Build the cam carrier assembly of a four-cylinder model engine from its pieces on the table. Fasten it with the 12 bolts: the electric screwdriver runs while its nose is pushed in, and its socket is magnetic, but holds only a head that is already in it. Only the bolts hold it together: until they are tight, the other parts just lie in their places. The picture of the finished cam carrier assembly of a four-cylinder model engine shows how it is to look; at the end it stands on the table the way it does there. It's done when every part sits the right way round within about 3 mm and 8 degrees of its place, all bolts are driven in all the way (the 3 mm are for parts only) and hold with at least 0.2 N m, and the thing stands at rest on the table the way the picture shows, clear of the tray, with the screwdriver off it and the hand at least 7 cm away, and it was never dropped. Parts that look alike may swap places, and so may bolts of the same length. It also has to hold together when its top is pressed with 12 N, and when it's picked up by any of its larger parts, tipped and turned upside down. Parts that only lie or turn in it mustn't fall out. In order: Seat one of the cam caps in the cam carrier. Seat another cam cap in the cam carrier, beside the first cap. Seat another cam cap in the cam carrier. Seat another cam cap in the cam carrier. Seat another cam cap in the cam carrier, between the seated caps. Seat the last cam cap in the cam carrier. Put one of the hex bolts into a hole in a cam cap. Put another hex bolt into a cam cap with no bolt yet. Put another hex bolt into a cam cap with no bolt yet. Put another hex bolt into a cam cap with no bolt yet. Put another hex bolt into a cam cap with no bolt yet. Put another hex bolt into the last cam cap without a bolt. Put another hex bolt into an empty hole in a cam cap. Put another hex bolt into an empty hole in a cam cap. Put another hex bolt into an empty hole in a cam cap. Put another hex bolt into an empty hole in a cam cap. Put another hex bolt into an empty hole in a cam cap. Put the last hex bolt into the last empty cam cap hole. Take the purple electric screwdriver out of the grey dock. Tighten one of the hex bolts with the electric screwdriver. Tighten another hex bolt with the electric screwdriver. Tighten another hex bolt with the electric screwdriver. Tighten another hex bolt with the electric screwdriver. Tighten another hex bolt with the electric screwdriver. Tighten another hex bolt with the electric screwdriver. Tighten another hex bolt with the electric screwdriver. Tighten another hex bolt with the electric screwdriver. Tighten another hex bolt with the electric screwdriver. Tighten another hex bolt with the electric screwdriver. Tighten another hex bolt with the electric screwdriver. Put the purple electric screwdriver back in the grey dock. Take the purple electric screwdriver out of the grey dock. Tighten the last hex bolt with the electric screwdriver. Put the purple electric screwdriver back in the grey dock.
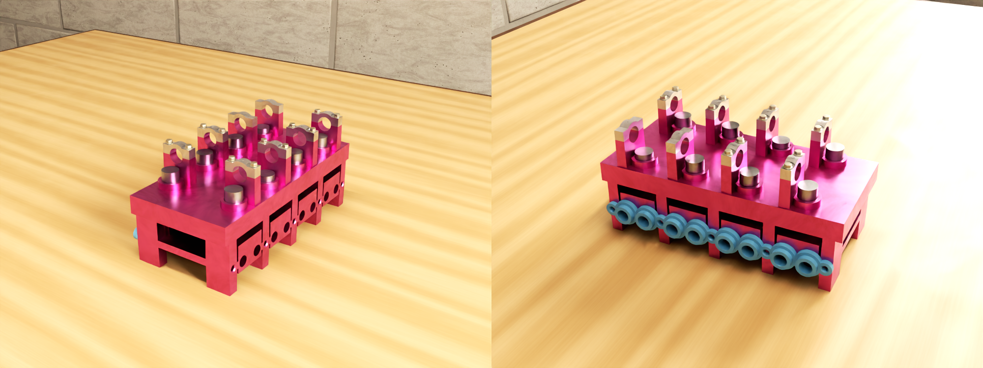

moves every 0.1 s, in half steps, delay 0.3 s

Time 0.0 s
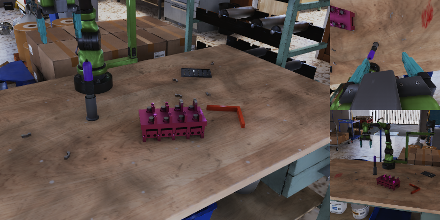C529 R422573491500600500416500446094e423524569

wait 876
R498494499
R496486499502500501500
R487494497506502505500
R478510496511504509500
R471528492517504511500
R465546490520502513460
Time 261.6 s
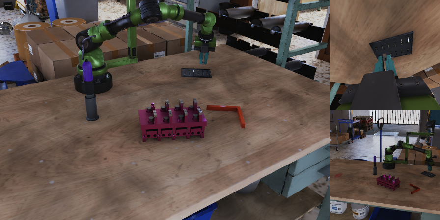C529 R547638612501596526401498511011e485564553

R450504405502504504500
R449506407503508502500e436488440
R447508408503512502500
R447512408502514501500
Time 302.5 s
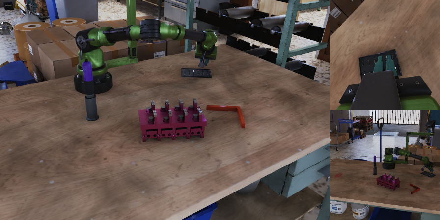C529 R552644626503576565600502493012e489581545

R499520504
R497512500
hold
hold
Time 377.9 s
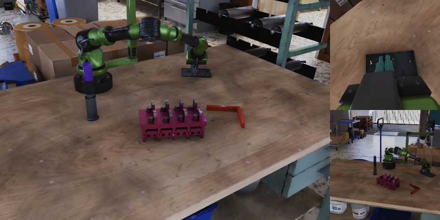C529 R540650629498577564600500503006e487578544

R504462465488502503500
R504460442481502505500
R506460421472504506500
R504462407469504507500
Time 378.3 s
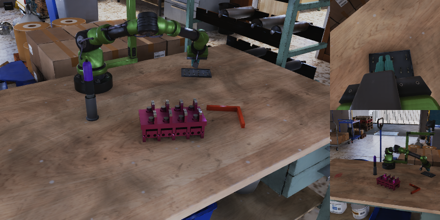C529 R541642625498580561600501502006e485571544

R502464400468506508500
R498468395470506509500e474462505
R494472397471506508500
R490474396471508508500
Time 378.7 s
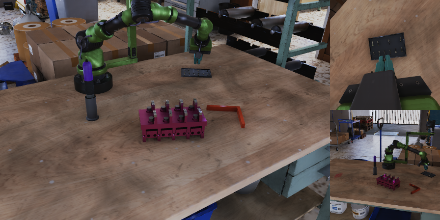C529 R541633603495592540600506497006e479560546

R487476393471508508500
R485476392471508508500
R481478394471508508500
R478480394471510508500
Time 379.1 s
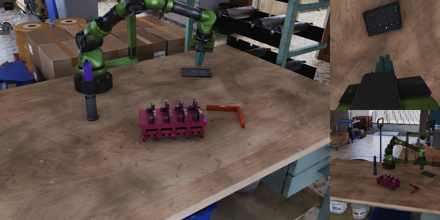C529 R540628583492597523599510491006e473552547

R478480394474510507500
R474480396474510507500
R470482398474512507500e480486497
R465486399474512507500
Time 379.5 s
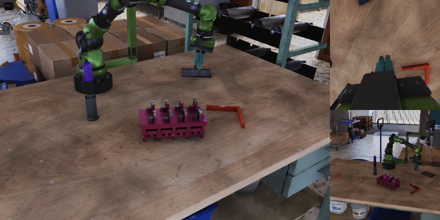C529 R535623560488599503597513481006e468547548

R462486399474514507500
R456486400474514507500
R454486400474514507500
R452488402474516507500
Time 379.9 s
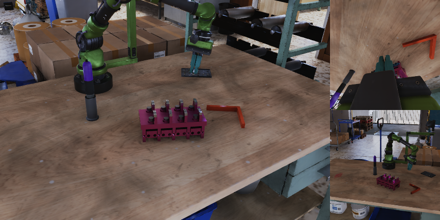C529 R528620538482597486594513469006e463544547

R451490406474516507500
R449492407474516507500
R446492407474518507500e486498489
R442494409474520507500
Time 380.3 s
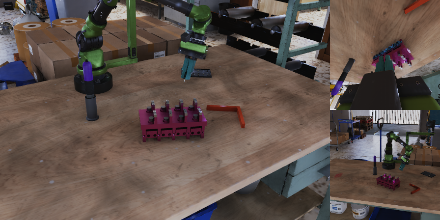C529 R518617517474592470589511456006e459542547

R438500411474522507500
R439504419474520507500
R443510430475520506500
R456514446481518505500
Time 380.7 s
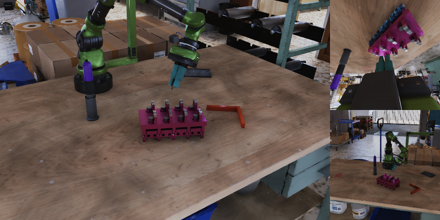C529 R505616497464583457581505442006e457541545

R470520461486514505500
R480522477492508501500
R490524490
R497522498
